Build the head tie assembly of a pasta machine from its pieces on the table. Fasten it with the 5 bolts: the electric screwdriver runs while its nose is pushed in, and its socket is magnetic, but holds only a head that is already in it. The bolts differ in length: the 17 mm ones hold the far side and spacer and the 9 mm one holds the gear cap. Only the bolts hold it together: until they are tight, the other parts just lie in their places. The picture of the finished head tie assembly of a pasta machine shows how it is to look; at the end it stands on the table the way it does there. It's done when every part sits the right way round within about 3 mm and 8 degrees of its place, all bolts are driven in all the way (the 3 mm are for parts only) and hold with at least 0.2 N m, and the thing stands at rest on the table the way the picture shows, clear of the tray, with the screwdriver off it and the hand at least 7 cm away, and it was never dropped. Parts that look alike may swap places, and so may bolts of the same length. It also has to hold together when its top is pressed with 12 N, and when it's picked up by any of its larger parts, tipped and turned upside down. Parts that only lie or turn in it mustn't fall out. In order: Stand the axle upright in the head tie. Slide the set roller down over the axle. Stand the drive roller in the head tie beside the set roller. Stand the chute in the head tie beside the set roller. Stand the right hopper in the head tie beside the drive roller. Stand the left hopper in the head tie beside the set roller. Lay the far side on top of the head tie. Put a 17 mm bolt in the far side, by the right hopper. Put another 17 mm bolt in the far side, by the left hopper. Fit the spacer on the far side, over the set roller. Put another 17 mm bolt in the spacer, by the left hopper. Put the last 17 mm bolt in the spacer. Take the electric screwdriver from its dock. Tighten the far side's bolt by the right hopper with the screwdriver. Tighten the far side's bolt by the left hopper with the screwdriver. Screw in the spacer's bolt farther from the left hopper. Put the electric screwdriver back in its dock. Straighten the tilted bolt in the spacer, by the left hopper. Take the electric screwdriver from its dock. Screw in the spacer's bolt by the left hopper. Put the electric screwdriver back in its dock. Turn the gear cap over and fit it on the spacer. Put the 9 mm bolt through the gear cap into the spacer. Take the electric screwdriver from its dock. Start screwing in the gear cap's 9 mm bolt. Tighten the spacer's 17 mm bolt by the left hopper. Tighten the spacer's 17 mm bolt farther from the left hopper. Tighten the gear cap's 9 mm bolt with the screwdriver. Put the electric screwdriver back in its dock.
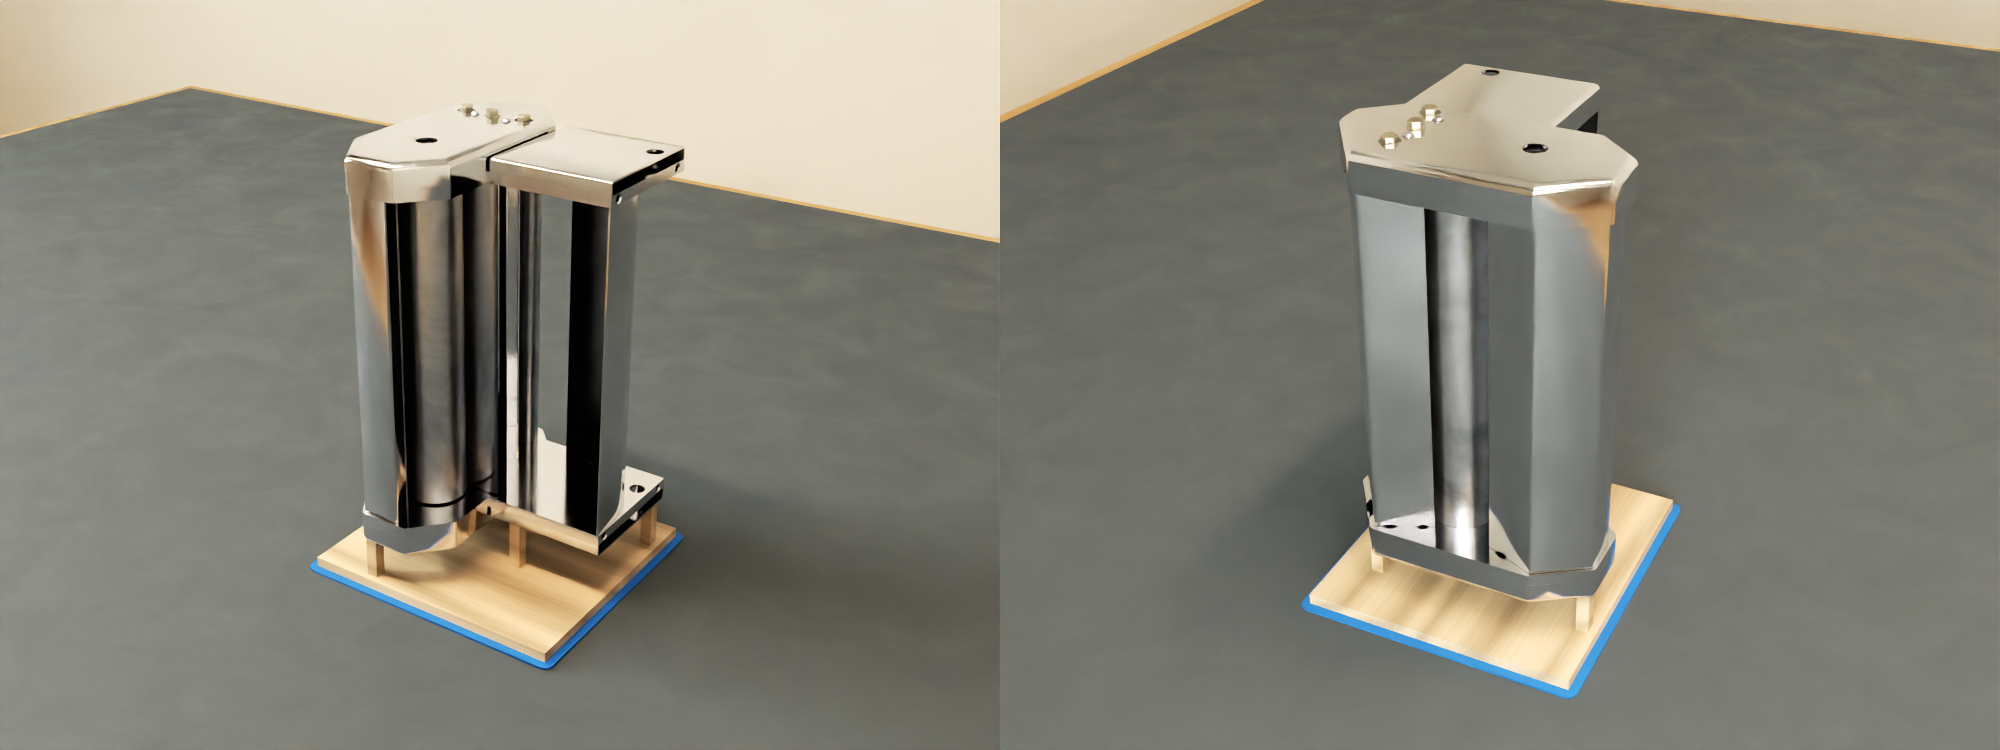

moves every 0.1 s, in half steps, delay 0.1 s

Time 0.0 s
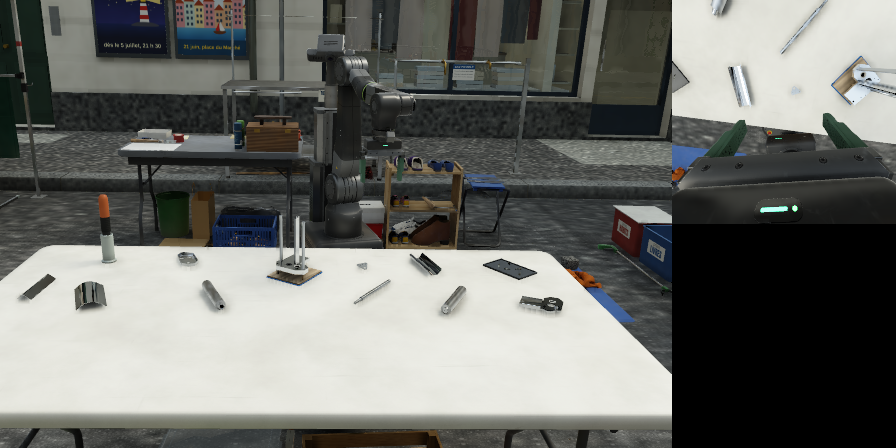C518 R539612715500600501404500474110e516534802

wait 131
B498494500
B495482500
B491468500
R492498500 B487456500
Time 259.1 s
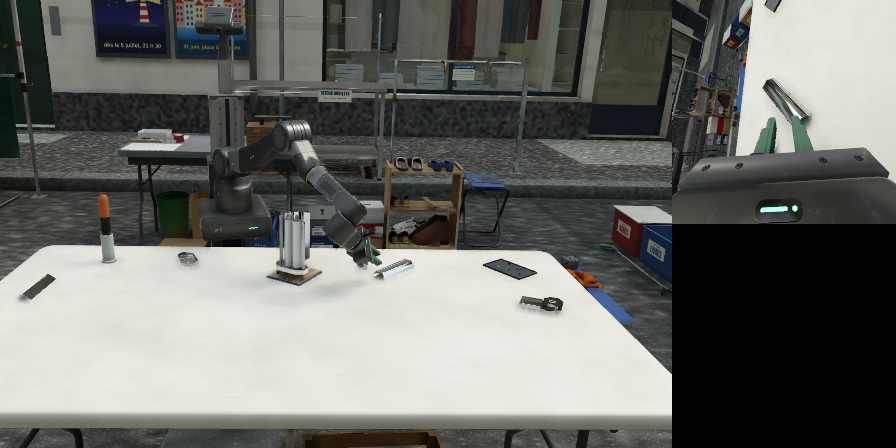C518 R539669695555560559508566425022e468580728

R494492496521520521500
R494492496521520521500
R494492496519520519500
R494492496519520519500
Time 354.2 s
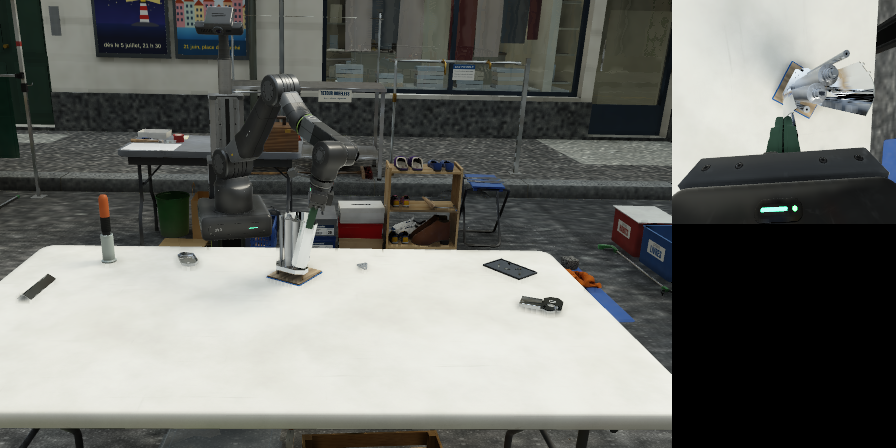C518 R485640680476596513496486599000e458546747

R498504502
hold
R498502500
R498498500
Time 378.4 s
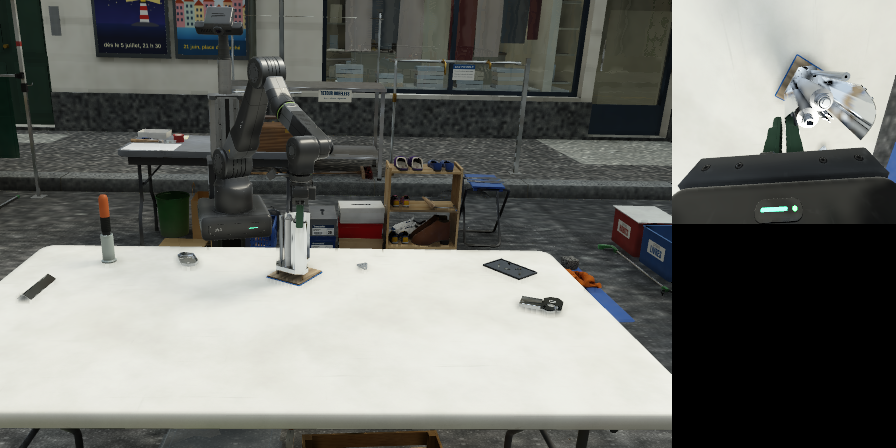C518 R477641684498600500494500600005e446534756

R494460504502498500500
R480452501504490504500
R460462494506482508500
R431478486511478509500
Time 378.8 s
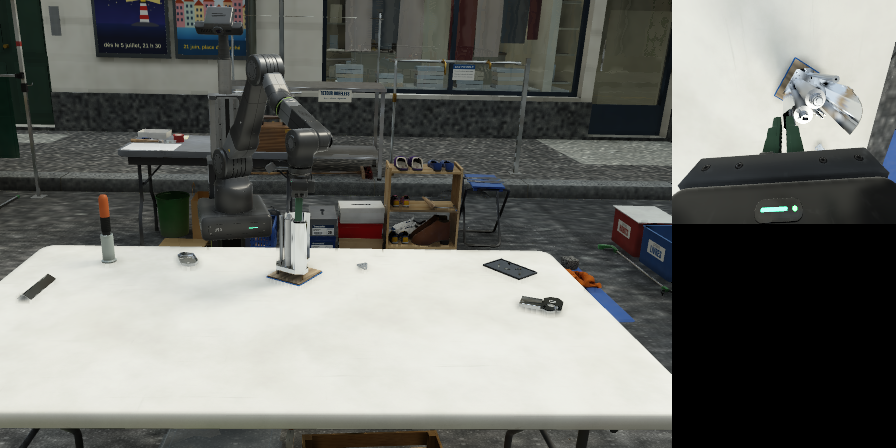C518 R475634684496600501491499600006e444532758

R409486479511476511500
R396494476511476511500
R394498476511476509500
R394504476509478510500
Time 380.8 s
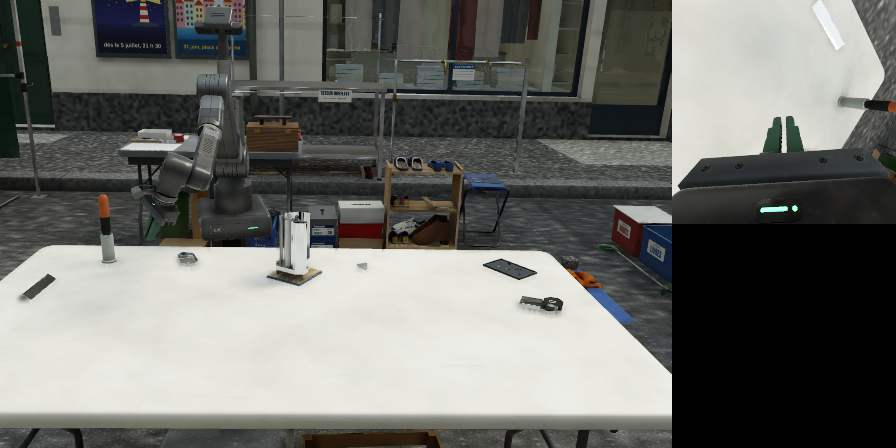C518 R366644657457589515433457560006e405549727

R399518478507482510500
R401518478507482510500
R403520478507482510500
R403522478507480510500
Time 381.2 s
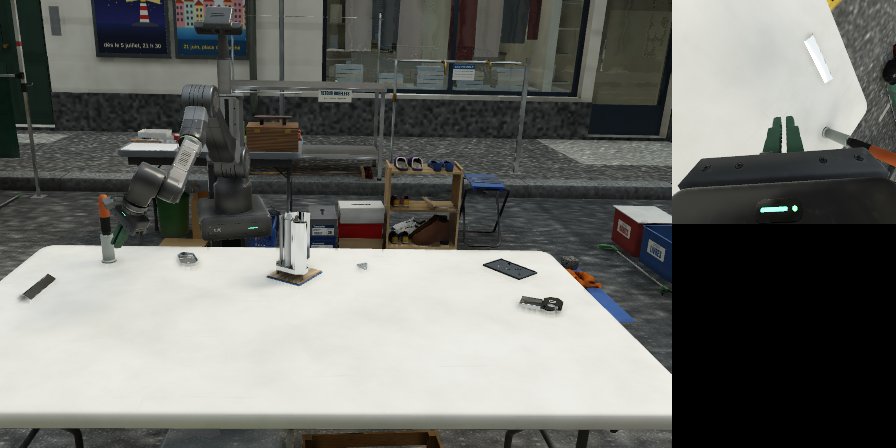C518 R344648652450585514428450548006e395557721

R403522478507480510500
R403524478507480510500
R405526477507482510500
R405528477507480510500
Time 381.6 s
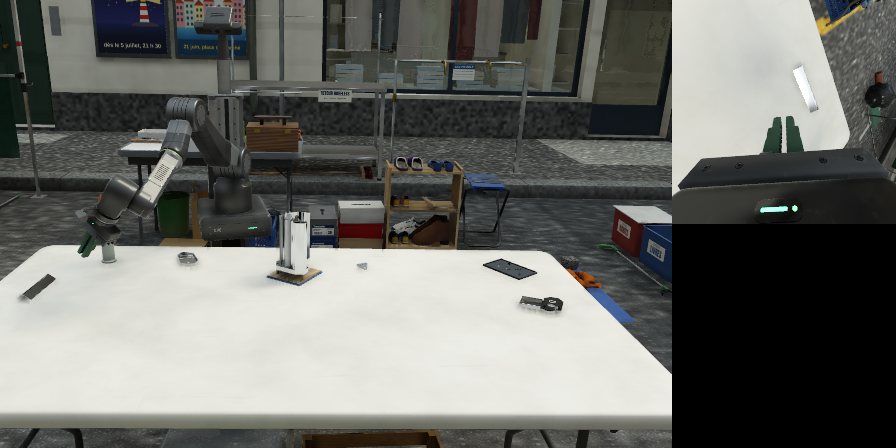C518 R325653647444582511426444536006e388565717

R403528478507480510500
R403528478509480510500
R404530475509478510500
R411534477507478510500
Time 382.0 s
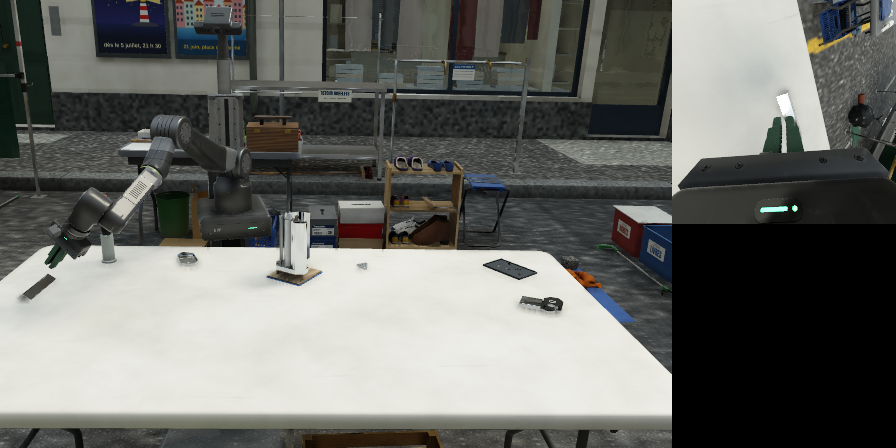C518 R303660642437577508425437521006e377578713

R419536483507478510500
R435536488507478510500
R453534493507480510500
R476532499504486508500
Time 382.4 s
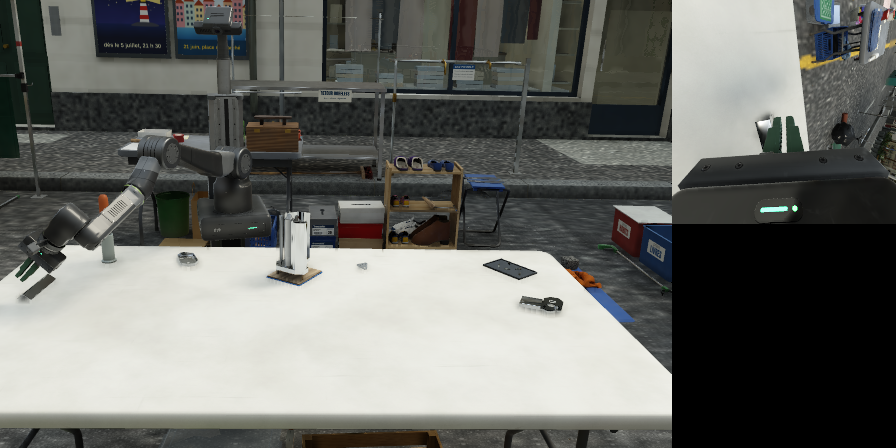C518 R285668638432573502427432505006e368593711

R490526503502492504500
R498514502500496502500
hold
hold
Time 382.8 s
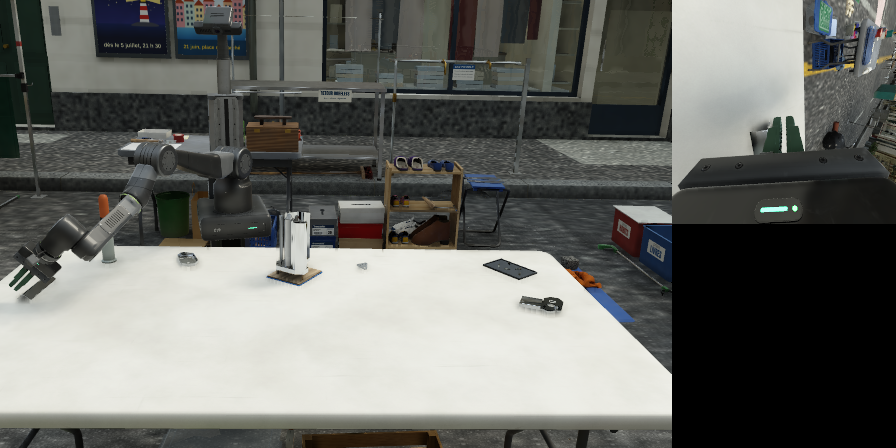C518 R281674638429571499429429498006e366597711

hold
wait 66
R502500504
R500510506500504502500
R498520508500508502500
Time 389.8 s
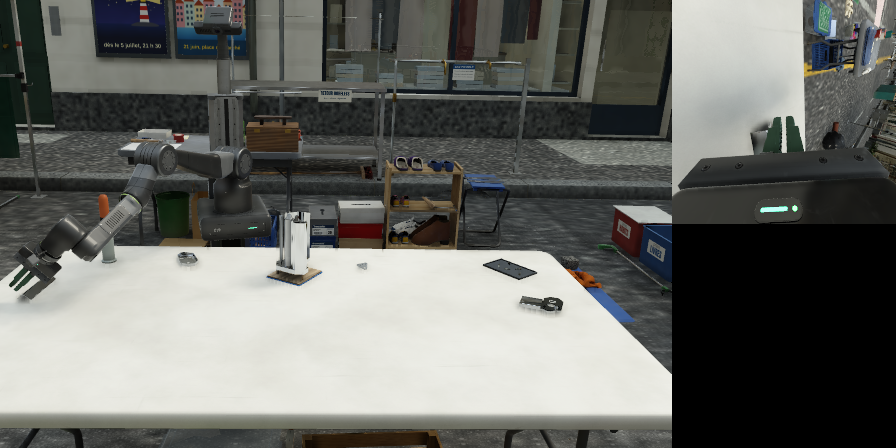C518 R282675638429570499430429498006e366598711

R498530506498508502500
R498530506
R500524504500502500500
R500514504
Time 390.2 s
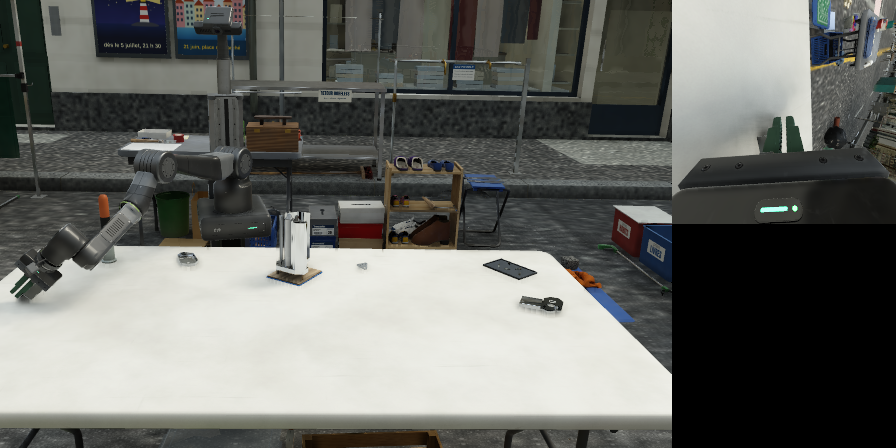C518 R281680639428569502431428502006e365603710

R502506502
hold
hold
hold
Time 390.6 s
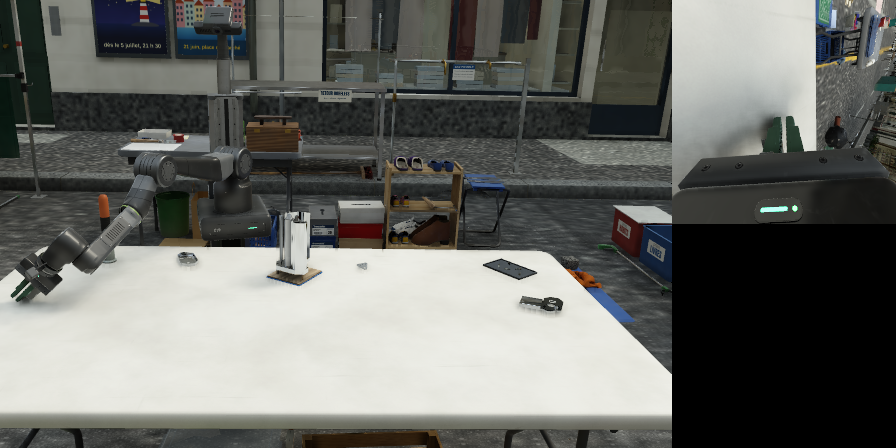C518 R281683639428570502430428502006e365605710

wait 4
R500500504
hold
R502502502
R502502502
R502502502
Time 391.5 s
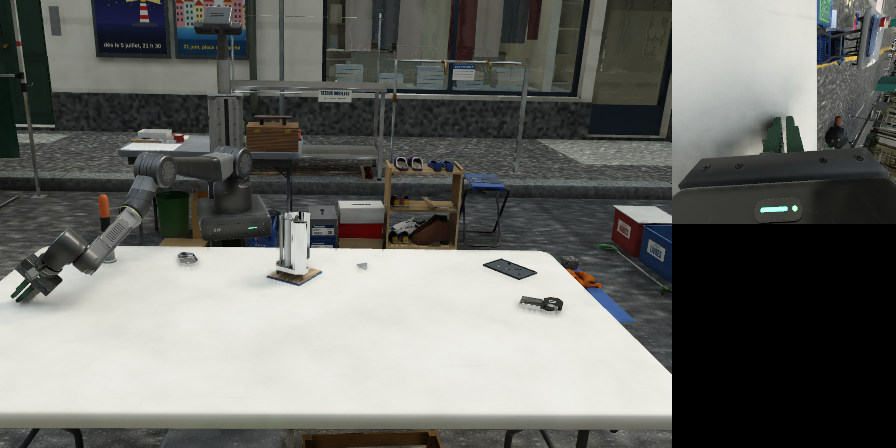C518 R281684639428570502430428502006e365605710

R500502504
hold
R500498502
hold
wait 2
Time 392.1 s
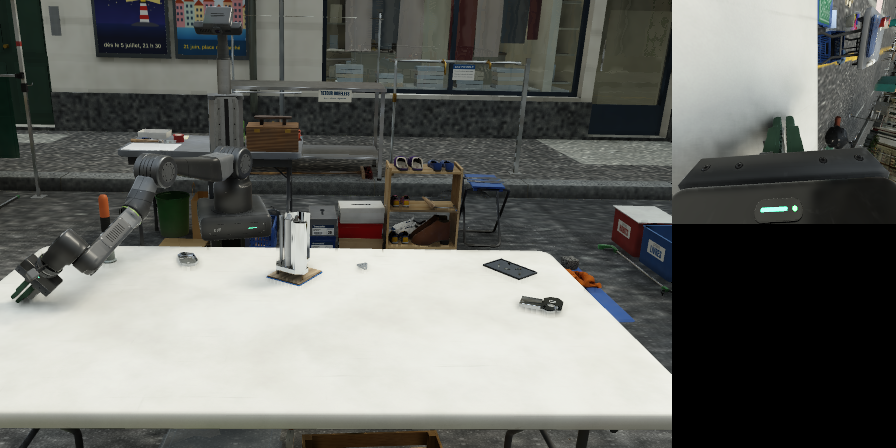C518 R281684639428570502430428502006e365606710

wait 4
R502498504
R502496508
R501496512
R501496512498500502500
R501496510
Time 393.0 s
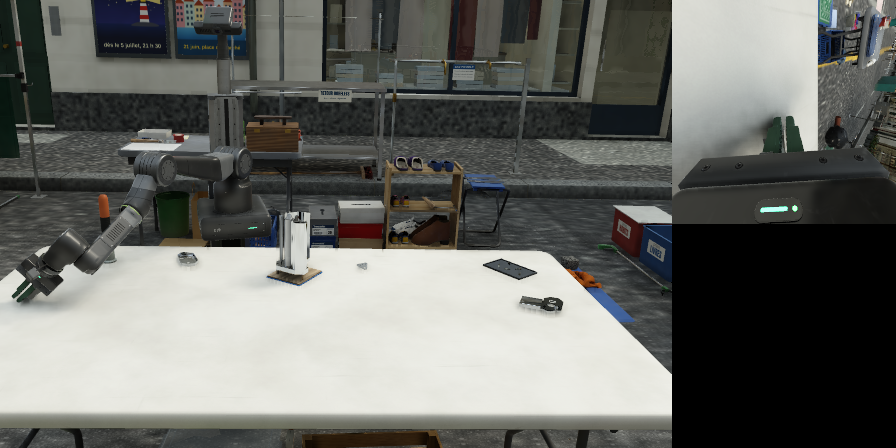C518 R281684640428570502430428502006e365604710

R500496508
hold
hold
R502498502500500500494
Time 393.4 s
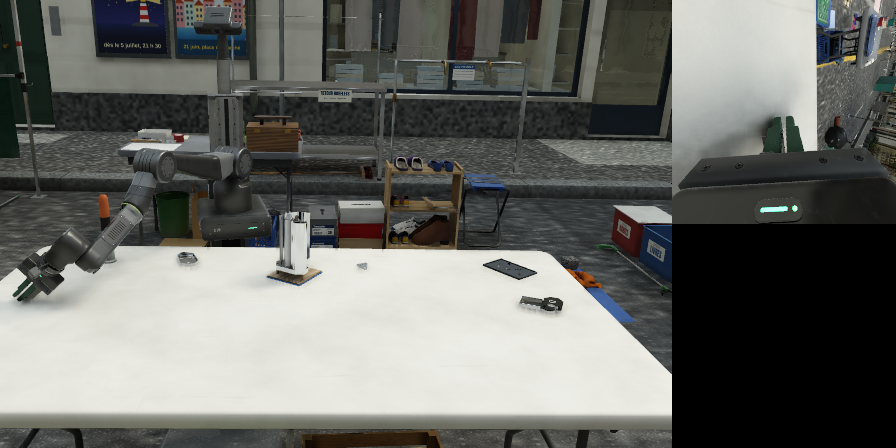C518 R281684641428569502431428502006e365602711

hold
hold
hold
hold
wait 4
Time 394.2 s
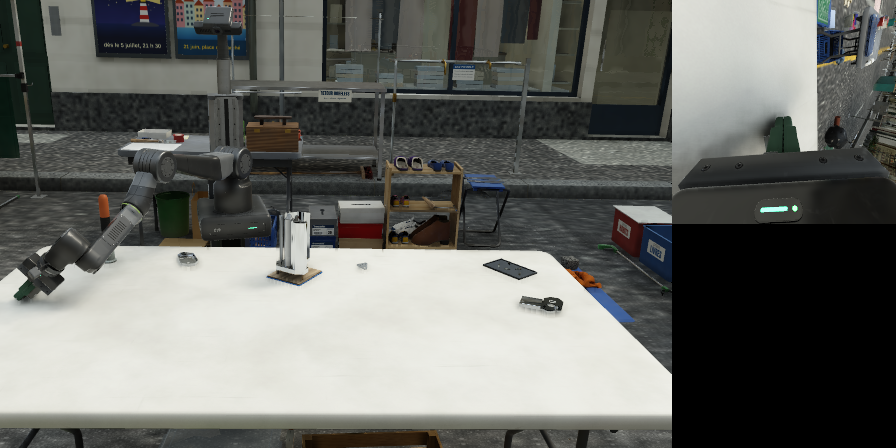C518 R281684641428569502431428502000e365602711

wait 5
R502496502500500496500
R502492502499498490500
R504488500499496486500
R508486500501494482500
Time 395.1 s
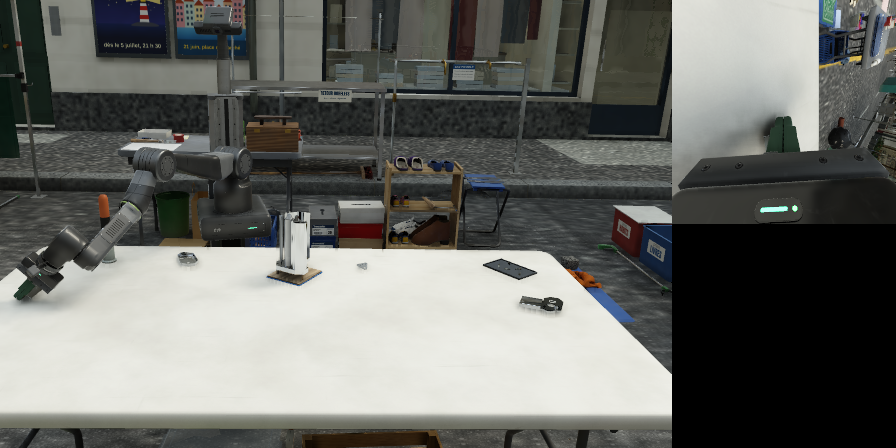C518 R281683641431573501427431502000e364601711

R514486499501488478500
R520486501501482476500
R526488504503476476500
R530492504505472476500
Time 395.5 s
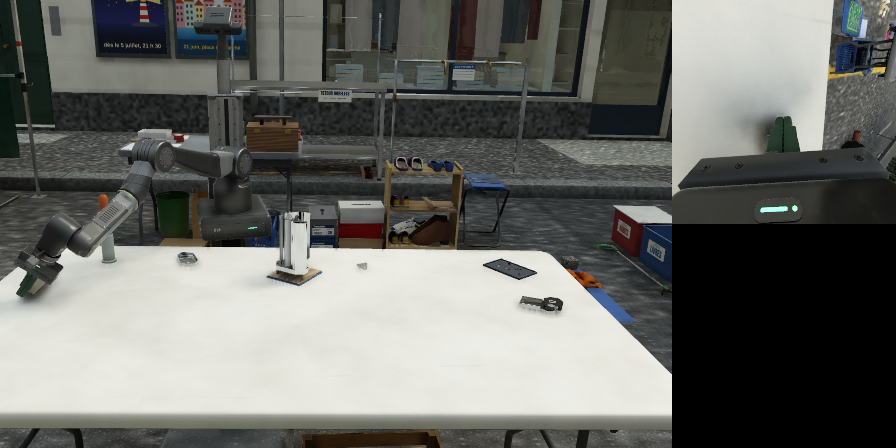C518 R285681640444583495417444493000e364595713

R532494504505472476500
R534494504505470478500
R534496506507468480500
R533496508507468482500
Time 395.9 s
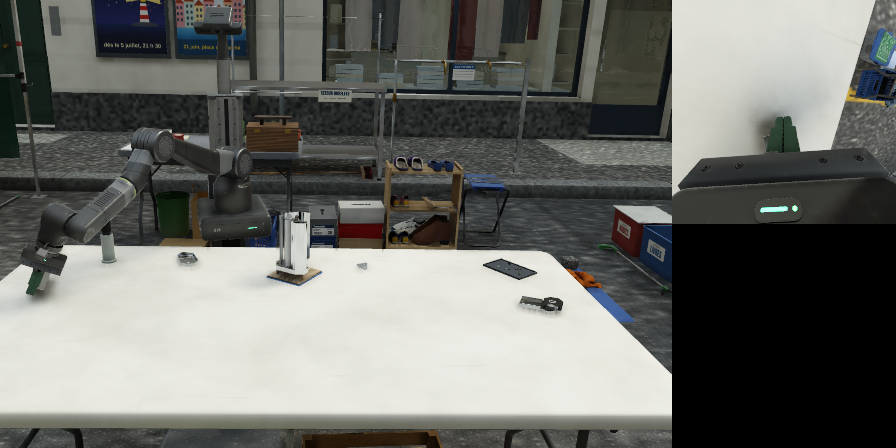C518 R292680641461591487413459472000e363587715

R533498510507468484500
R535496512509468483500
R535496514509468483500
R533496514509466485500
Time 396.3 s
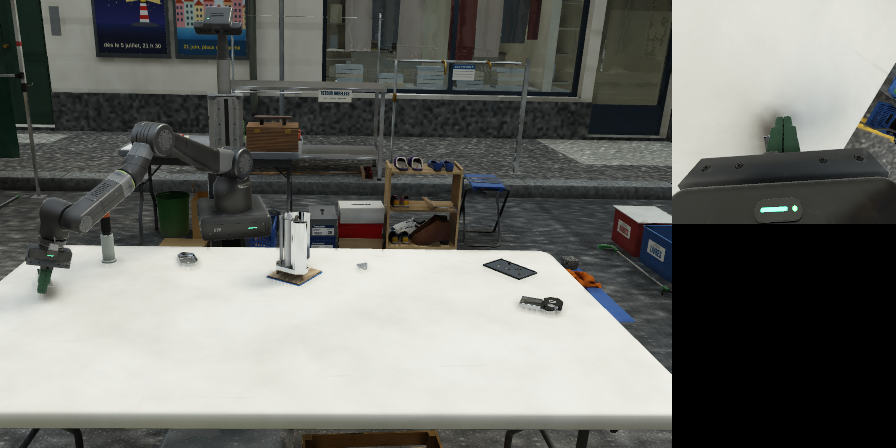C518 R299680642477596485418473449000e363582717

R531496516511466487500
R533496516511466487500
R531498518513466487500
R529498520513466489500
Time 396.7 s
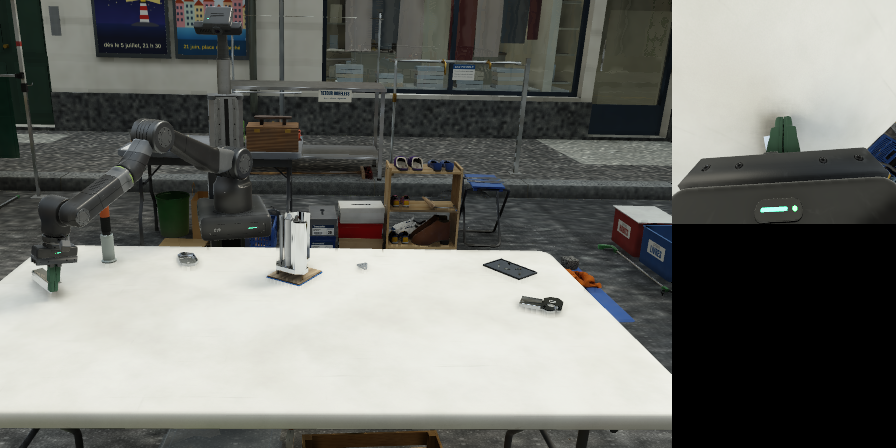C518 R306680646492599490435487425000e362580718

R529498522514468491500
R529496522514468491500
R527496524516466491500
R525498525516466493500
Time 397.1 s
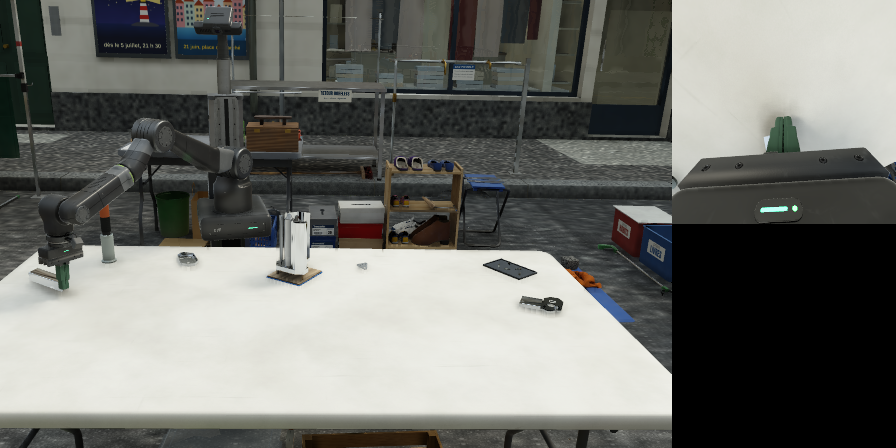C518 R312680650499600497452497412000e363580718

R523498525516466493500
R522498527516466495500
R520498527516468495500
R520498527516468497500
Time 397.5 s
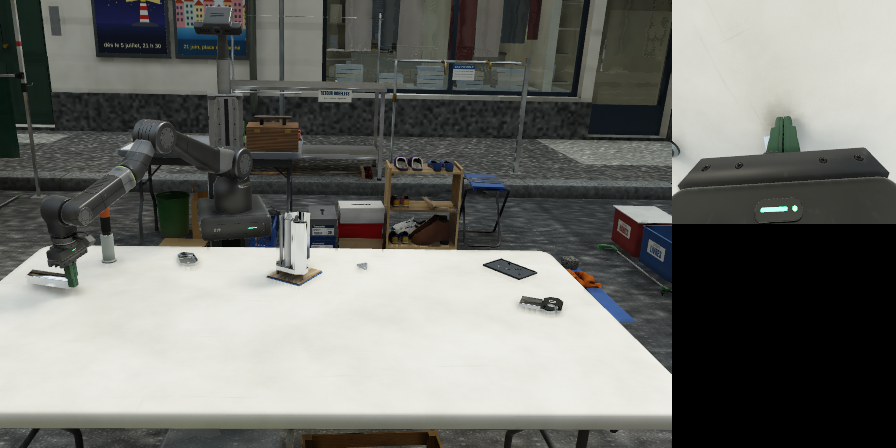C518 R317680656503599511479511403000e365581717

R516498527518466499500
R516496527518466499500
R514498527518468499500
R512498529518468501500
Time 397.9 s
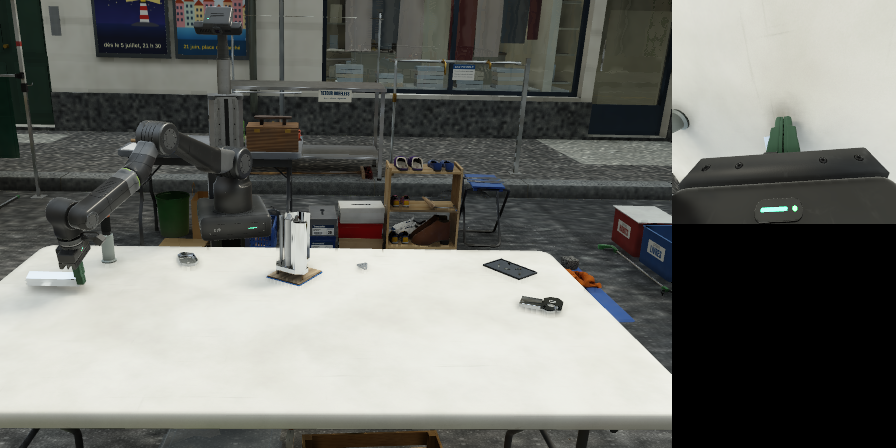C518 R320680661500597524505524403000e367581716

R510498529520468503500
R510498527520468505500
R507500526520470507500
R503500526522472507500
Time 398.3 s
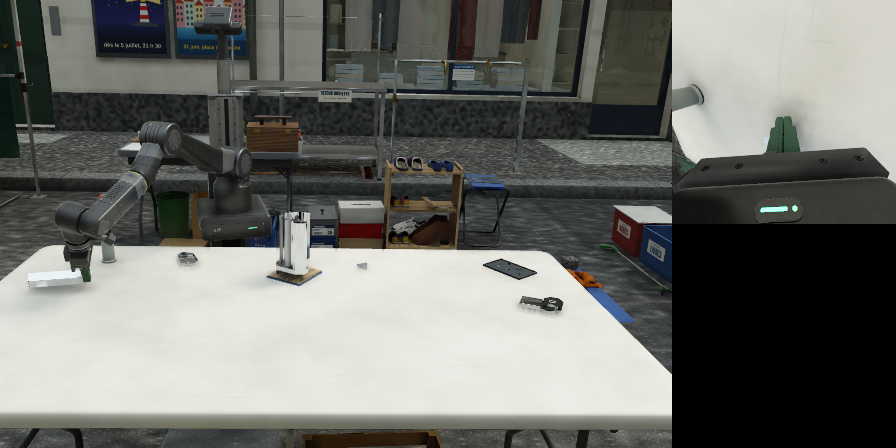C518 R322680666491593536524537410000e370581714

R501502524523474509500
R501508522523476511500
R503510516523482511500
R503508512521488509500
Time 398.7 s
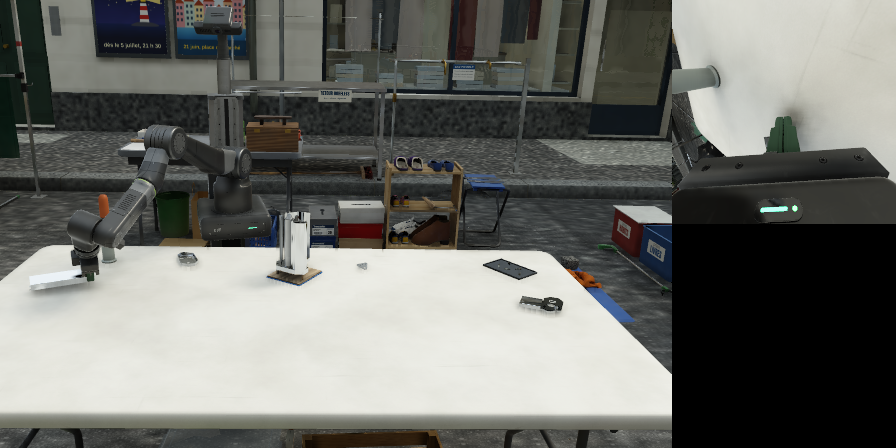C518 R322681671478585548537553424000e374584712

R498506508517494509500
R498506506512496507500
R502504504506498506500
hold
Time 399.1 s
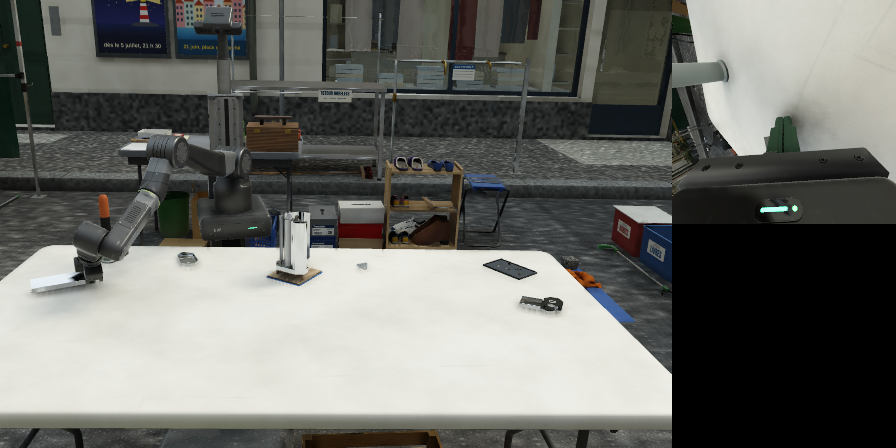C518 R321683672471577556537563432000e376590709

hold
R500496502500500500500
hold
R500498502
hold
R502498502500500500514
R502498502500500500508
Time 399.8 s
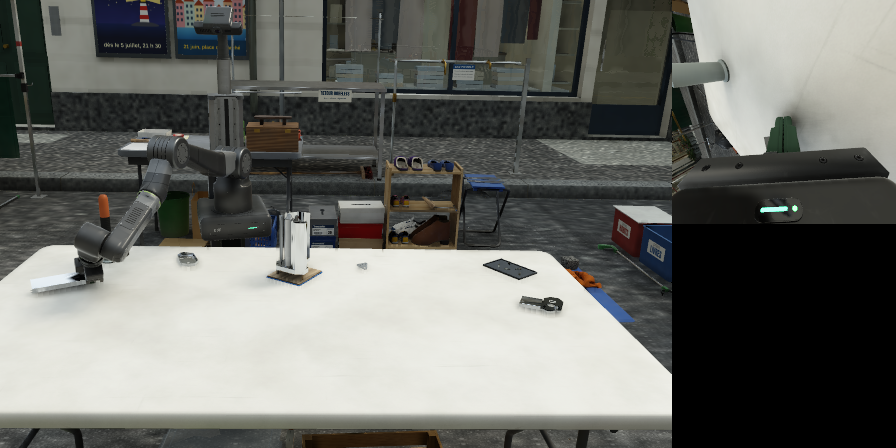C518 R322683672470577557537564433000e376591709

hold
hold
hold
hold
R502492500
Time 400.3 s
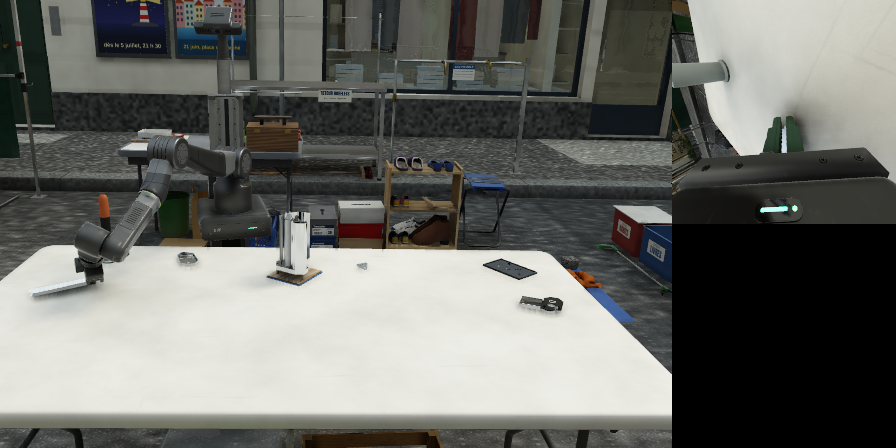C518 R322683672470577557537564433006e376591709

R506478494
R509466487
R511460483
R509462485
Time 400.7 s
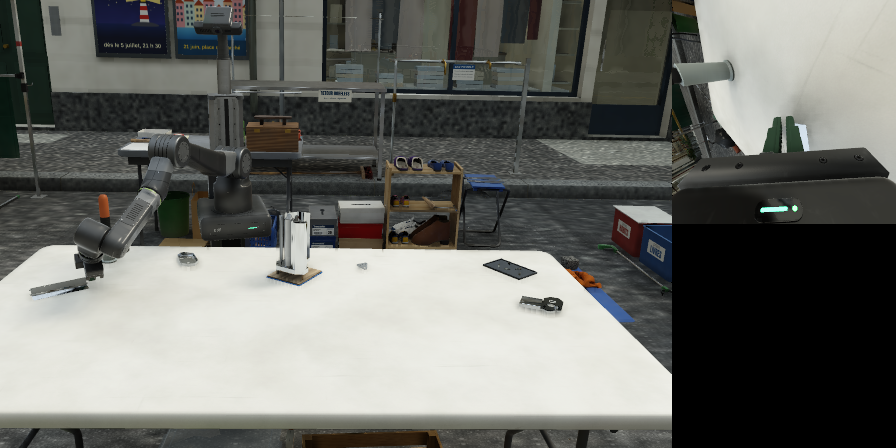C518 R323678670470577557537564433006e377590709

R509466487
R508476492
hold
hold
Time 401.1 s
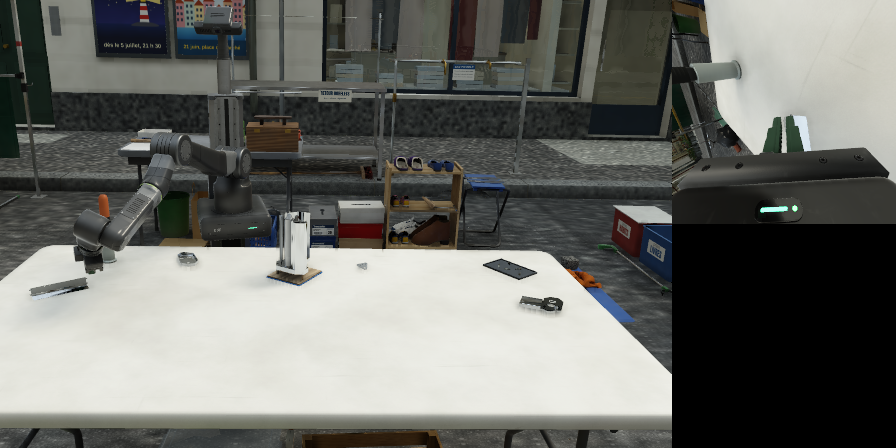C518 R324673667470577557537564433006e379589709

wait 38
R500492502498500498494
R500482502496500498500
R496480500492498494500
R490488499485496491500
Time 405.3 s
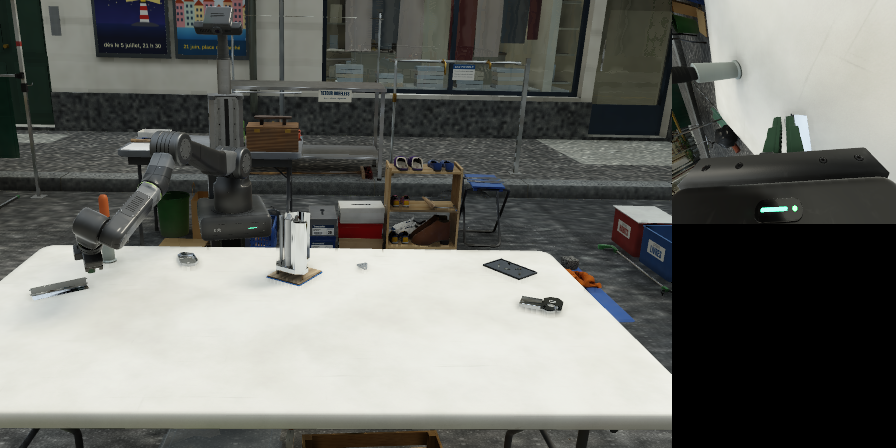C518 R324671667471578556537563432006e378587710

R480496495479496489500
R473496492477496485500
R469496490475494483500
R465496486471494484500
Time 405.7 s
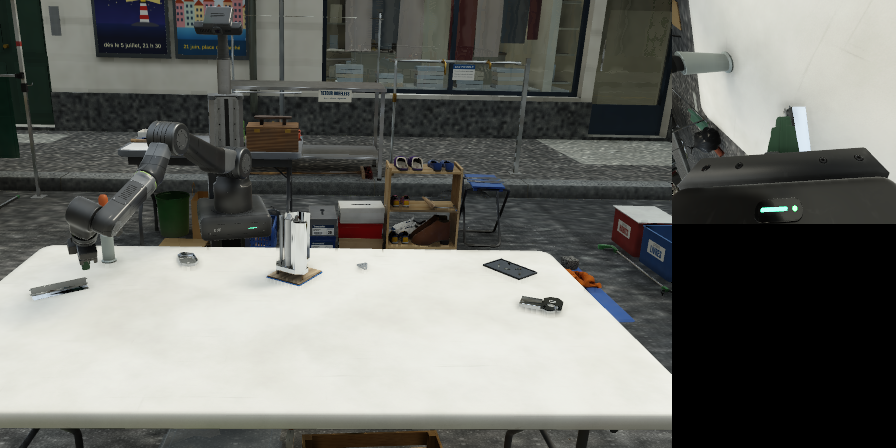C518 R320670665476587544544550425000e375580713

R465494484471494482500
R463490482471494482500
R463488480471494484500
R465486482473494484500
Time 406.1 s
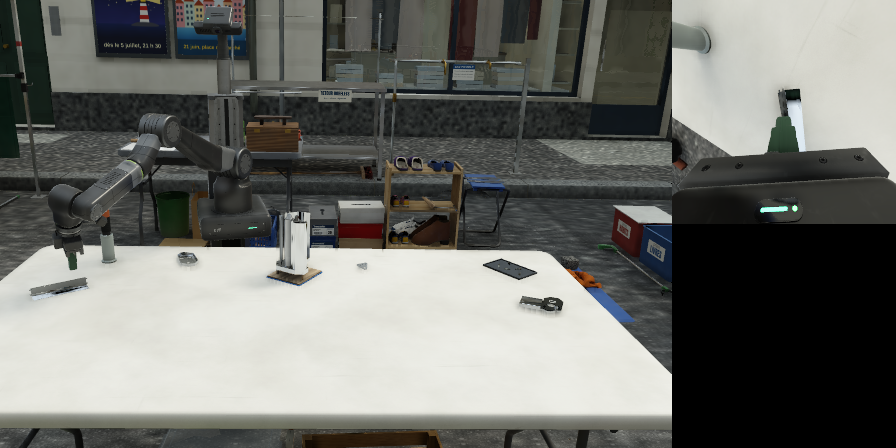C518 R312669662487596524553527420000e368575718

R471486484475494485500
R477490487479496487500
R487500491483496491500
R494512498490498495500
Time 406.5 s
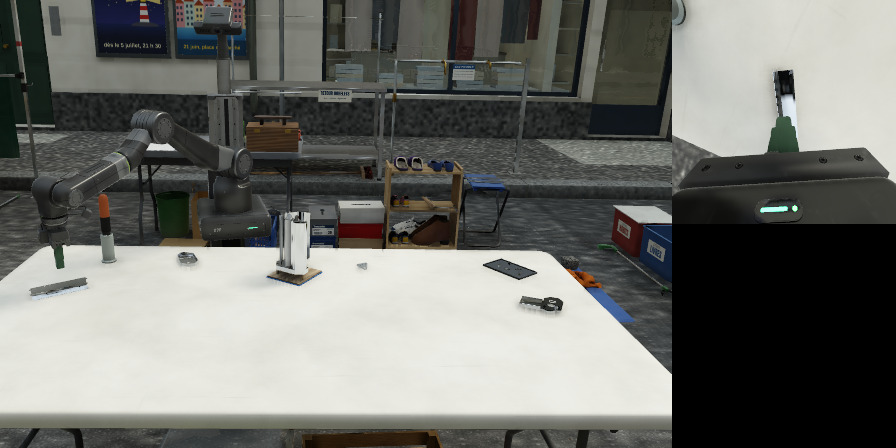C518 R306667657498600505558506419000e361574722

R500514500494498496500
hold
hold
hold
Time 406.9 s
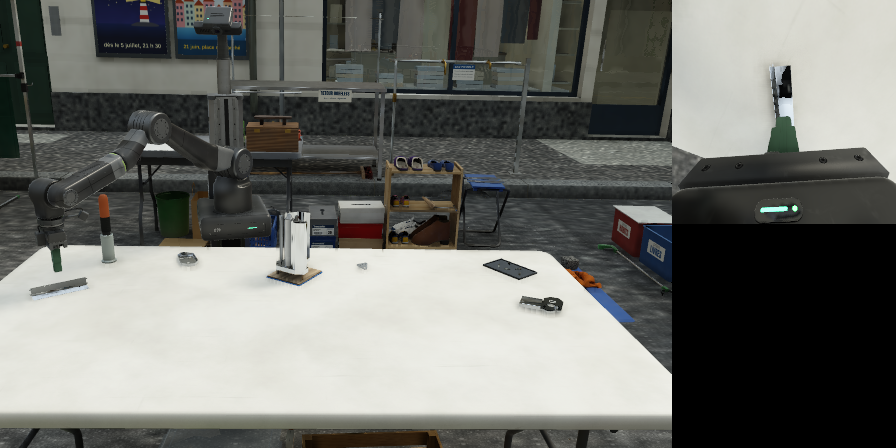C518 R305669657501600500560500420000e359575723

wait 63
R500500502
R500512502
R500526502
R500536504
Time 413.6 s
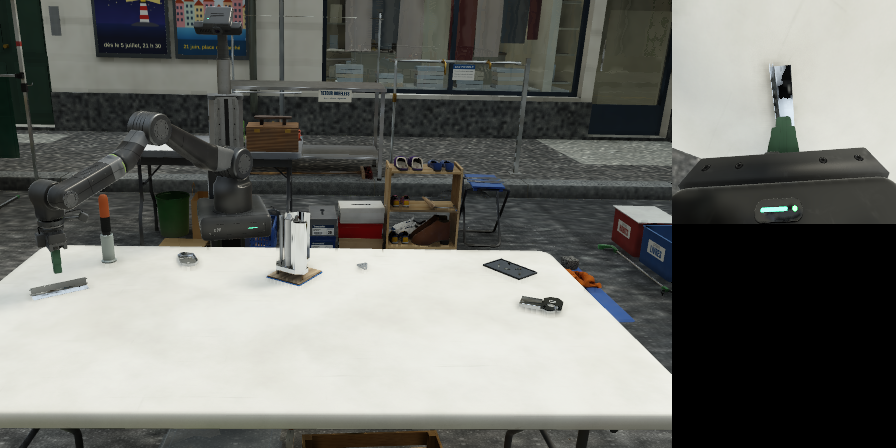C518 R304671657501600500559500420000e359575722

R502540504
R502534502
R500524502500502502500
R496514506
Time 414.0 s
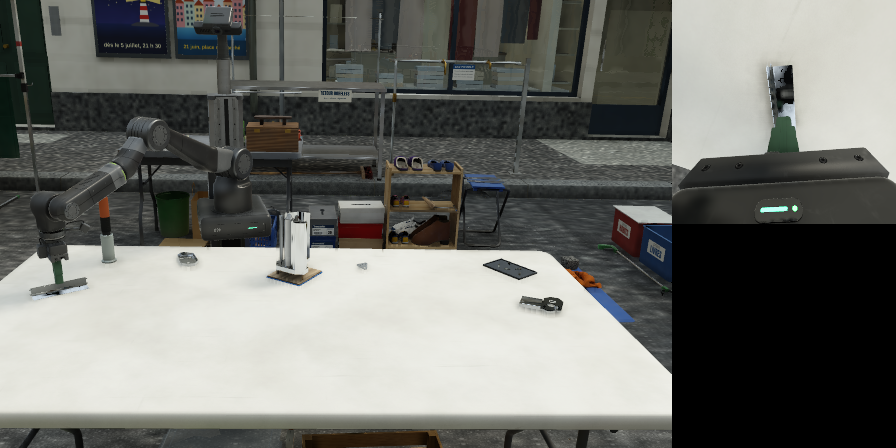C518 R304680657500600500559500419000e358580721

R495506510500500500500
R493500514
R493502514
R495506512
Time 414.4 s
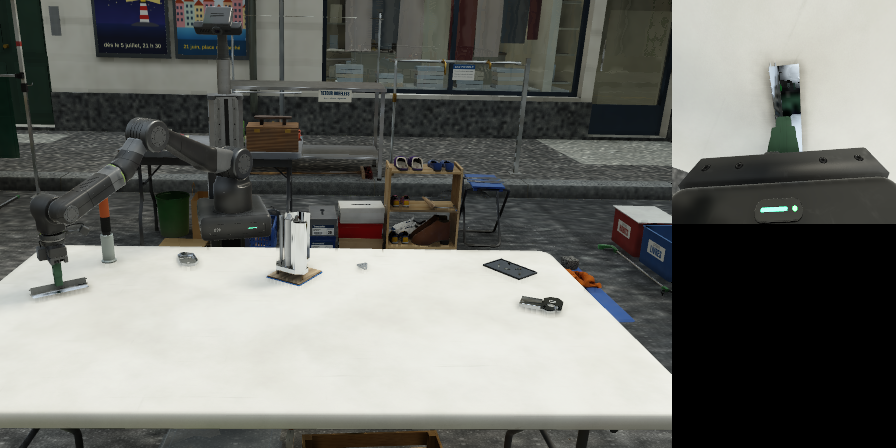C518 R303681659500600500559500419000e357580721

R497508510
R496508508
R498508506
R500504504
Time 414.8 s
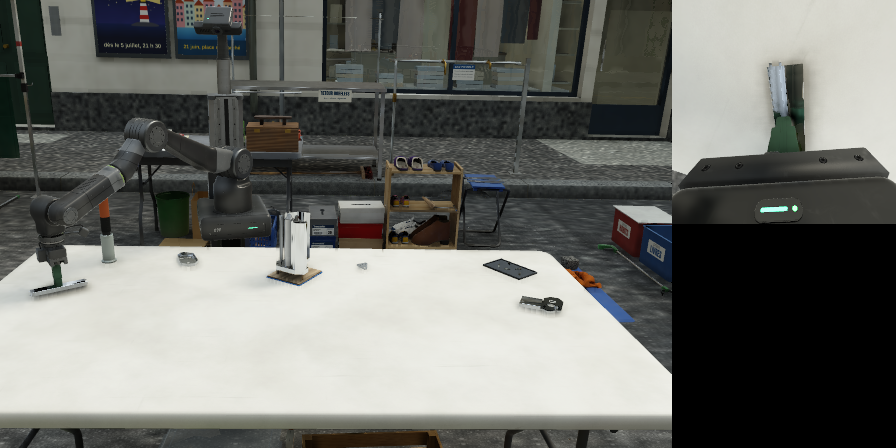C518 R302683661500600501559500419000e356580721

hold
hold
R500498502
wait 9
R502492502
